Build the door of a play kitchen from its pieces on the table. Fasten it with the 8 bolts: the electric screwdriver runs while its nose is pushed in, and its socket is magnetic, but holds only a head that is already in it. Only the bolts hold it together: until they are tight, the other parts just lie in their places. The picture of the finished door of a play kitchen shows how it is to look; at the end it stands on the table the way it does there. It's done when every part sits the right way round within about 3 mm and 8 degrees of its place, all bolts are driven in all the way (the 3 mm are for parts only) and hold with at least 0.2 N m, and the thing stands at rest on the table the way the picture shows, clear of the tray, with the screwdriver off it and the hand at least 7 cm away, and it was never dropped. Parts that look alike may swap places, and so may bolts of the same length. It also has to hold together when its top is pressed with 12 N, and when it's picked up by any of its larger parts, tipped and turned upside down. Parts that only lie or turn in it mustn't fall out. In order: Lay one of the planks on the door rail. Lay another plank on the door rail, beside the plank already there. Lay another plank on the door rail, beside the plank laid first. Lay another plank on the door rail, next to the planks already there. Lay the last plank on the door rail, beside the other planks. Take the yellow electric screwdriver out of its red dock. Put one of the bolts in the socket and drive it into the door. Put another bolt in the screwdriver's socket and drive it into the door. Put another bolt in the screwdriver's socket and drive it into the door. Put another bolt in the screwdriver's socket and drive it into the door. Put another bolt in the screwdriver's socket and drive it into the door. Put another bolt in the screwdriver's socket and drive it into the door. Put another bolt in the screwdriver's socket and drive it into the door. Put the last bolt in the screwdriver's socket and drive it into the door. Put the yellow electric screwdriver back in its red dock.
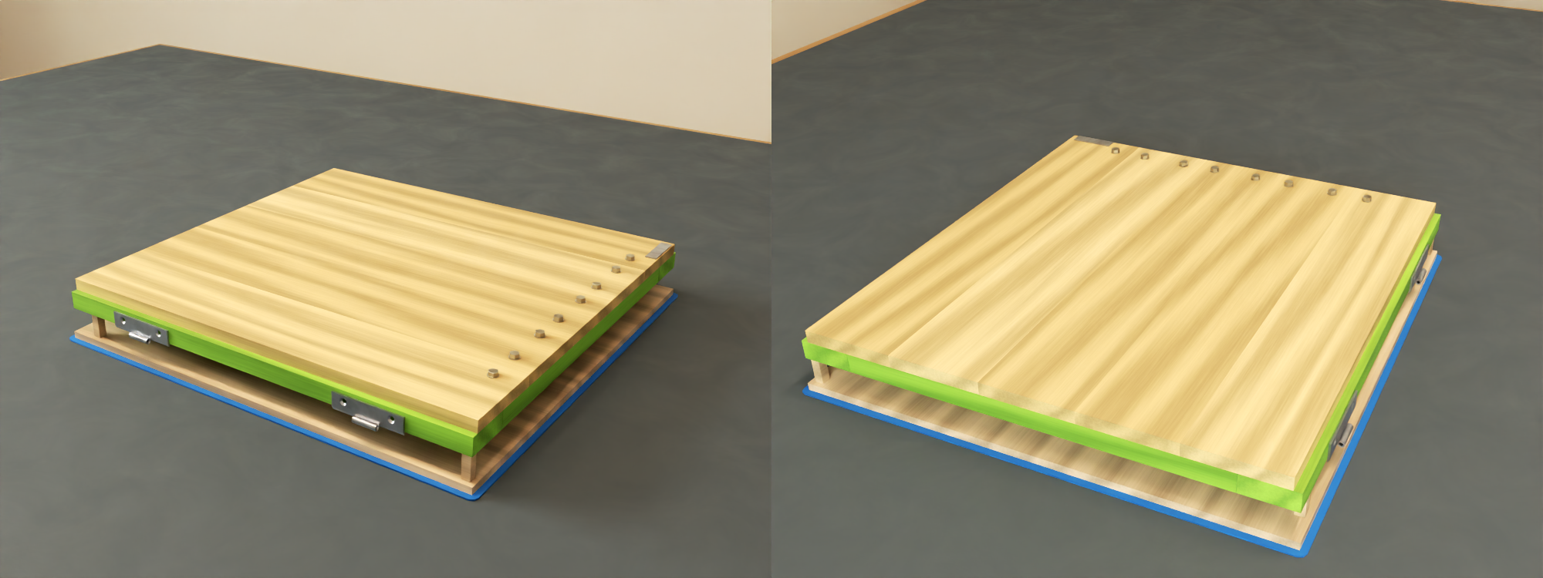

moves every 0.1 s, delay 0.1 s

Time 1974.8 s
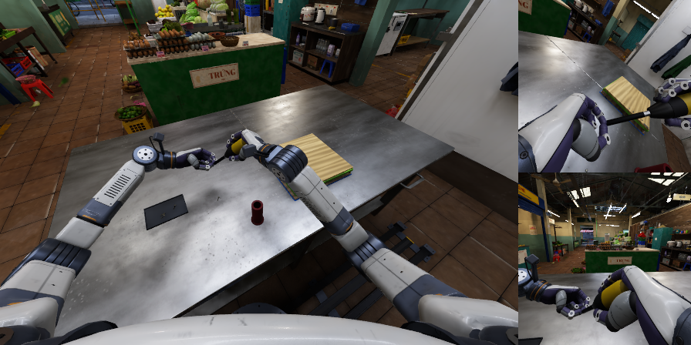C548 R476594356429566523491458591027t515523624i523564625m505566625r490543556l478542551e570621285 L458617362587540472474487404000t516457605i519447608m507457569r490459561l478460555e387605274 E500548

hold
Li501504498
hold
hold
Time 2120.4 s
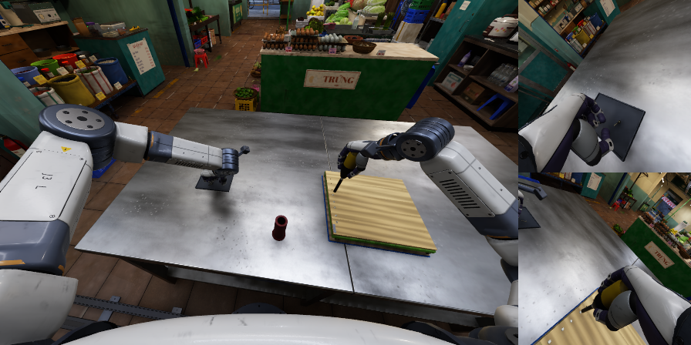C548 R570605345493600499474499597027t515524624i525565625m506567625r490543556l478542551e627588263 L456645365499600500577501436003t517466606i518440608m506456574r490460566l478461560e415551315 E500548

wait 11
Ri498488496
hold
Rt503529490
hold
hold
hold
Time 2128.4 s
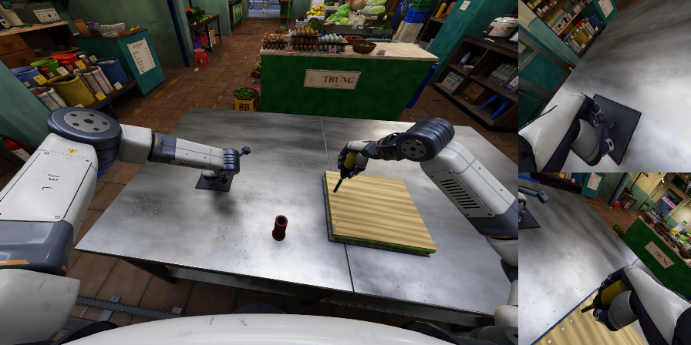C548 R570605345493600499474499597027t516524624i524565625m506566625r490543556l478542551e627588263 L457648368499600500576501435003t517466606i518440608m506456574r490460566l478461560e417553316 E500548

Re500500500 L501507502501501500500
Ri498489496 L500505500e496510498
Re500497499
hold
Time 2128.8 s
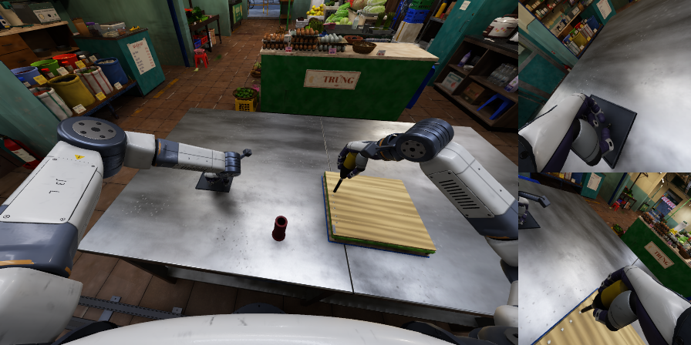C548 R570605346493600499474499597027t516524624i524565625m506567625r490543556l478542551e627589263 L457651369499600501575501434003t517466606i518440608m506456574r490460566l478461560e416559315 E500548

hold
hold
hold
hold
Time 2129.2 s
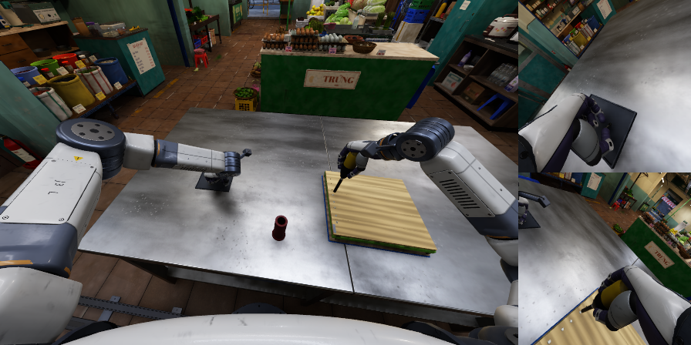C548 R570605345493600499474499597027t516524624i524565625m506567625r490543556l478542551e627588263 L457650368499600501575502434003t517466606i518440608m506457574r490460566l478461560e416558315 E500548

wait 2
L500501500
L500502500
L500503500
L499503500
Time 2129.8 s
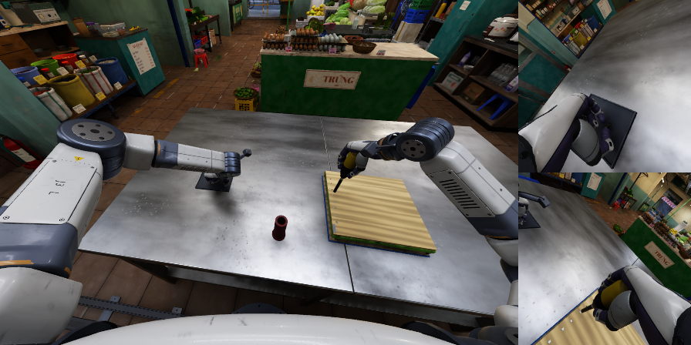C548 R570605345493600499474499597027t516524624i524565625m506567625r490543556l478542551e627589263 L457650369499600501575502434003t517466606i518440608m506457574r490460566l478461560e416558315 E500548

L499503500
L499503500
L500504500
L500504500
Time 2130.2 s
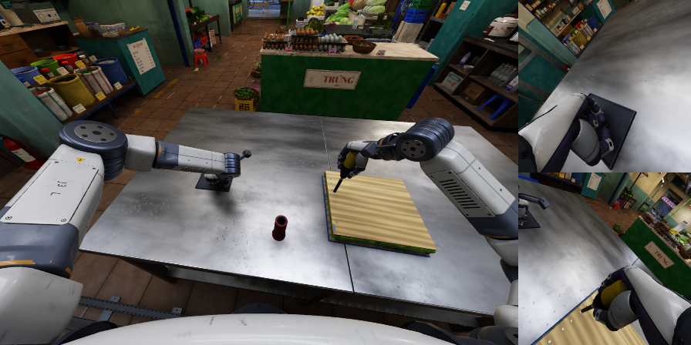C548 R570605345493600499474499597027t516524624i524565625m506567625r490543556l478542551e627588263 L457652369499600501575502434003t517466606i518440608m506457574r490460566l478461560e416559315 E500548

L500500500
hold
Ri498489497
hold
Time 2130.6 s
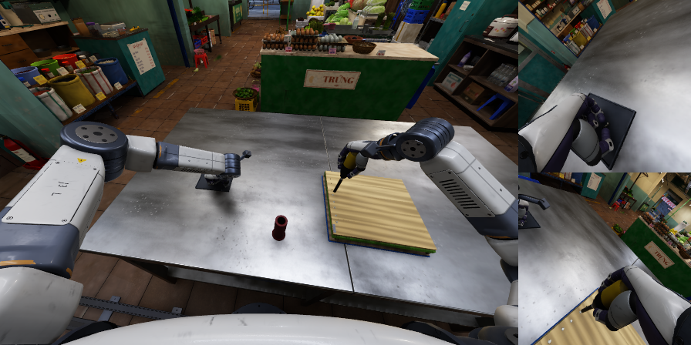C548 R570605345493600499474499597027t516524624i524565625m506567625r490543556l478542551e627588263 L457652369499600501575502434003t517466606i518440608m506457574r490460566l478461560e416559315 E500548

L500500499
Rt502529490
hold
Li499499500
L500500500
hold
L500501500
L500502500499500499500
L500503500t500499500i500501500
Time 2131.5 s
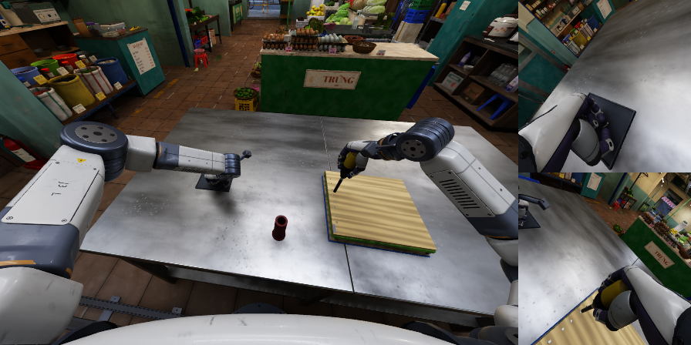C548 R570605345493600499474499597027t516524624i524565625m506567625r490543556l478542551e627589263 L457652369499600501575502434004t517467606i518440607m506456574r490460566l478461560e416559315 E500548

L500504500t501496499i501503499m500500497r500500498l500500498
Lr500500497l501500497
Lm500500497
Li500501500m500500497r500500497l501499497
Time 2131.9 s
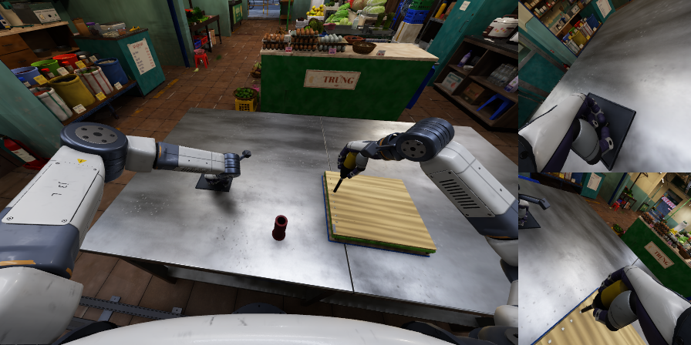C548 R570605345493600499474499597027t516524624i524565625m506567625r490543556l478542551e627589263 L457652369499600500575501434000t518463605i519442606m506456572r490460563l479461557e416560315 E500548

Lm500500497r500500497
Lt500499500i500501501m500500497l500500498
Lm500500497r500500497l500500498
Li500502501m500500497
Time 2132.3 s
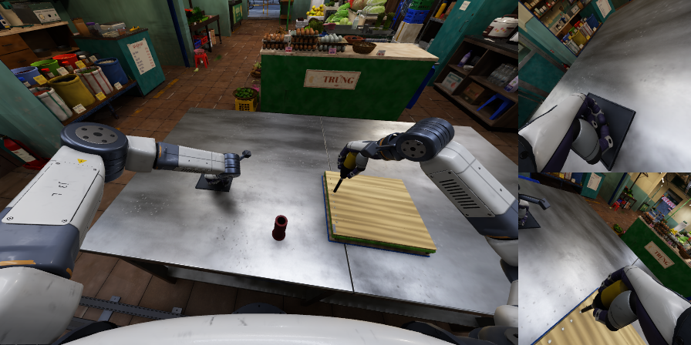C548 R570605345493600499474499597027t516524624i524565625m506567625r490543556l478542551e627589263 L457652369499600500575501434000t518462605i519443606m506456568r491460560l479460555e416560315 E500548

Lt500499500m500500497r499499498l500499498
Lm500499498
Rt501529490 Lt500498500i500501501l500499499
Lr500499499
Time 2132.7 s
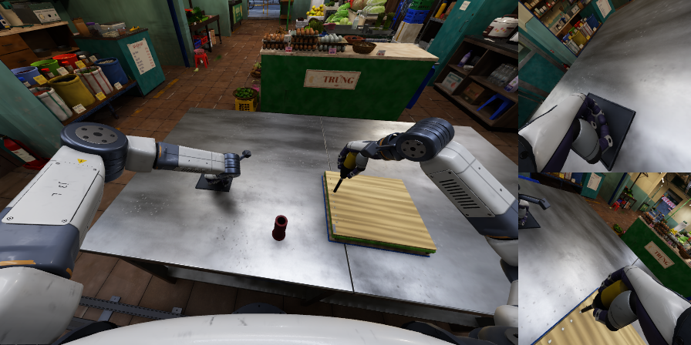C548 R570605345493600499474499597027t516524624i524565625m506567625r490543556l478542551e627589263 L457652369499600500575501434000t518461605i519445606m506456565r490459558l479459552e416560315 E500548

Ri499489497 Li500501501
Rt502529490 Li500502500
L501501498t500499499
L501500498
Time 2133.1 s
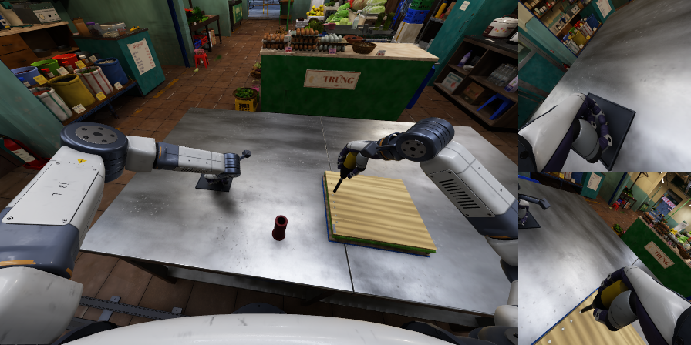C548 R570605345493600499474499597027t515524624i525565625m506567625r490543556l478542551e627589263 L457652369499600500575501434000t518460605i519446606m506455565r490458557l478459552e416560315 E500548

L500498499t500498499
L499496500t500498500
L499493500
L500491500i500502500
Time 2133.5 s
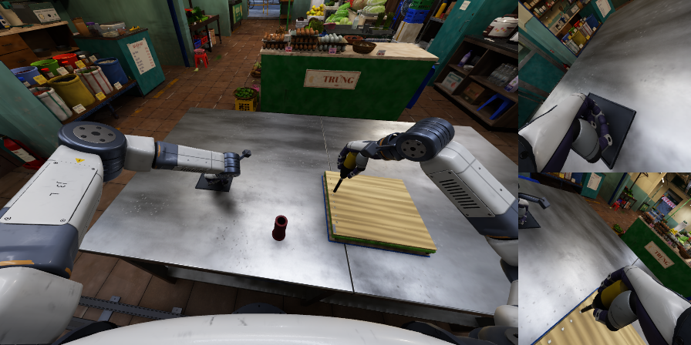C548 R570605345493600499474499597027t515524624i525565625m506567625r490543556l478542551e627588263 L457651368499600500575500434000t518459605i519446606m506455565r490458557l478459552e415559315 E500548

L500488500
L500486500t500498499
L500489500i501503499
hold
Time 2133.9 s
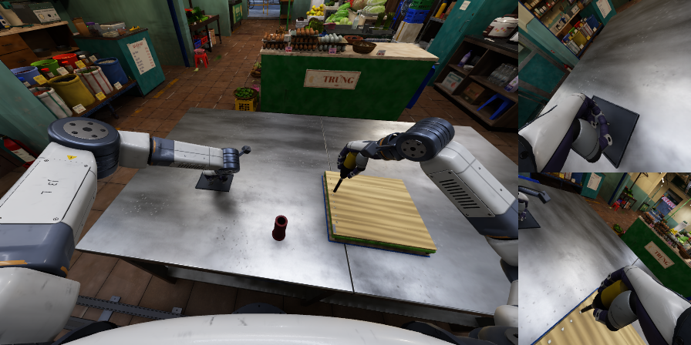C548 R570605345493600499474499597027t515524624i525565625m506567625r490543556l478542551e627588263 L457646369500600500575500434000t518459605i519446607m506455565r490458557l478459552e414556315 E500548

hold
Lt500497499
hold
Li500503498
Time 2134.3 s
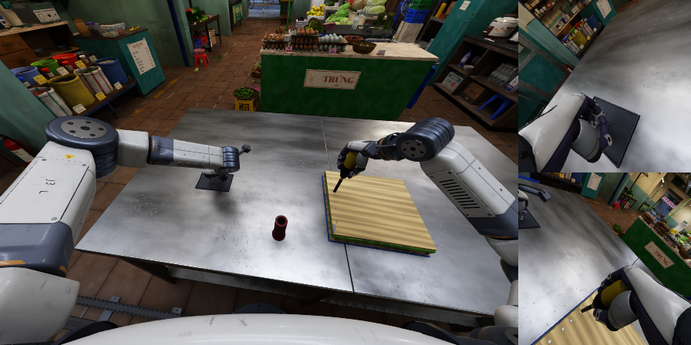C548 R570605345493600499474499597027t515524624i525565625m506567625r490543556l478542551e627588263 L457646369499600500575500434000t518459606i520447607m506455565r490458557l478459552e414556315 E500548

Rt503529490
hold
hold
hold
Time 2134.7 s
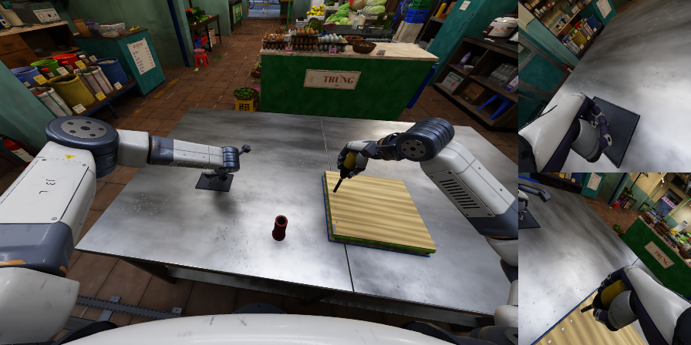C548 R570605345493600499474499597027t516524624i525565625m506567625r490543556l478542551e627588263 L457646369499600500575500434000t518459606i519447607m506455565r490458557l478459552e414556315 E500548

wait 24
Lt501498499
hold
hold
hold
hold
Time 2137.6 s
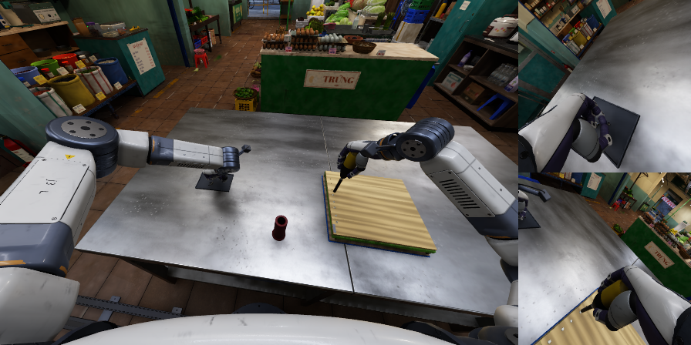C548 R570605345493600499474499597027t516524624i525565625m506567625r490543556l478542551e627589263 L457646369499600500575500434000t518459606i519447607m506455565r490458557l478459552e414556315 E500548

hold
hold
Li501504497
hold
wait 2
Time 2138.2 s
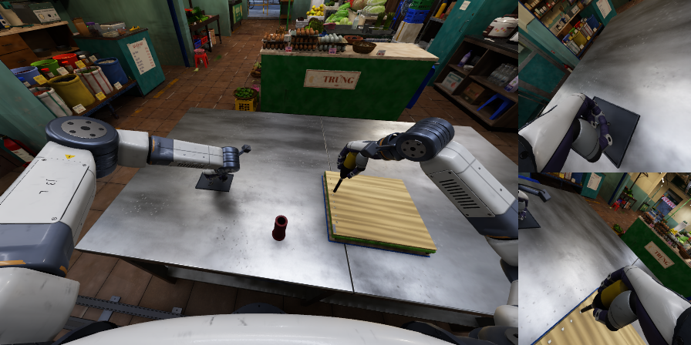C548 R570605345493600499474499597027t516524624i525565625m506567625r490543556l478542551e627589263 L457646369499600500575500434000t518460606i519447607m506455565r490458557l478459552e414556315 E500548

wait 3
Lt500498500
hold
hold
Lt500497499
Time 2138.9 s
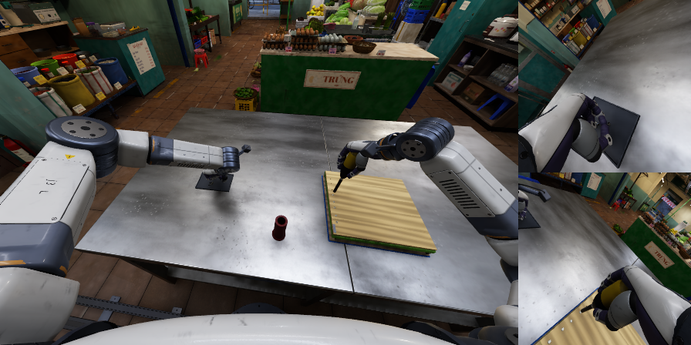C548 R570605345493600499474499597027t516524624i525565625m506567625r490543556l478542551e627589263 L457646369499600500575500434000t518460607i520448606m506455565r490458557l478459552e414556315 E500548

R496497500500501501500 L500492500t500496498i500501500r500499500
R492495500500501502500 L500483500e498488499
R501499500500500500500e501499499 L500503500
Li500502499
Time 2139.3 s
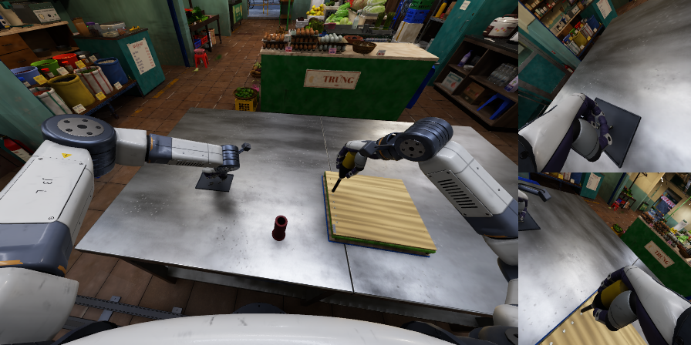C548 R568605345492600499475499597027t516524624i525565625m506567625r490543556l478542551e627589263 L457643369499600500575500434000t518458606i519448607m506455565r490458557l478459552e413555314 E500548

Ri498488496 L500510498
hold
hold
Ri497489497
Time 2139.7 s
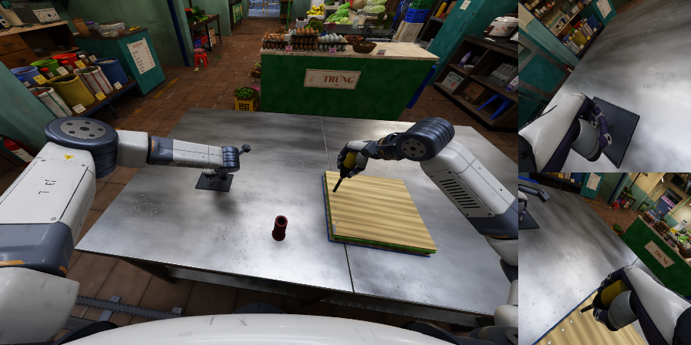C548 R569605345493600499475499597027t516524624i525565625m506567625r490543556l478542551e627588263 L457645368499600500575500434000t518458606i519448607m506455565r490457557l478459552e413556314 E500548

R500499499
hold
hold
hold
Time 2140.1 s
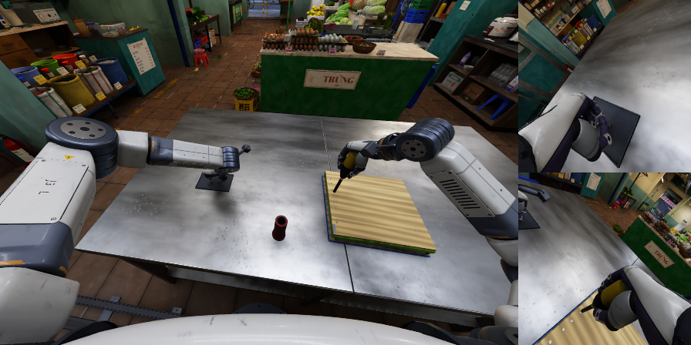C548 R569605345493600499475499597027t516524624i524565626m506567625r490543556l478542551e627588263 L457645368499600500575500434000t518458606i519448607m506455565r490457557l478459552e414557314 E500548

hold
R500499500
hold
hold
hold
hold
hold
hold
hold
hold
hold
hold
hold
Rt502529490
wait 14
Rt501529490
hold
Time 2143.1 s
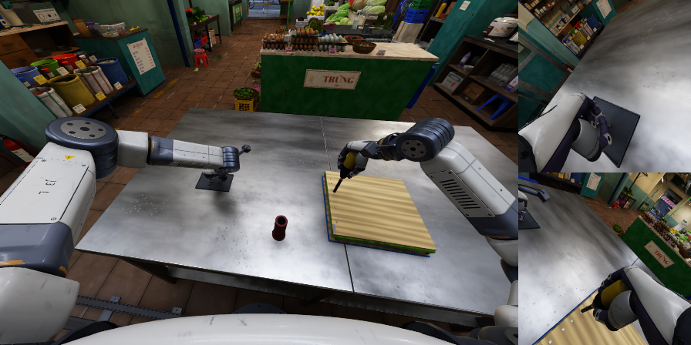C548 R570605345493600499475499597027t516524624i524565626m506567625r490543556l478542551e627588263 L457645368499600500575500434000t518458606i519448607m506455565r490457557l478459552e414556314 E500548

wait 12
Rt502529490
hold
Rm499486494
hold
